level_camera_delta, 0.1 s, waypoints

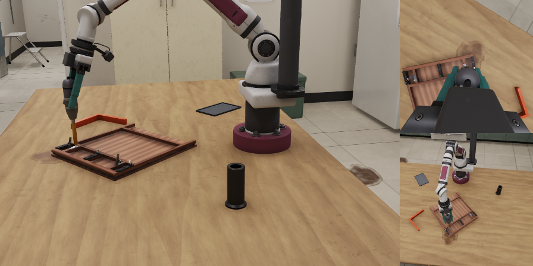R -369 340 1268, -30 94 -18, -54 -1 84, 35. Camera 1254, -1 33 95, 100 2 0

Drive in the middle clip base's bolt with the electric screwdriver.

R500501502500514500465
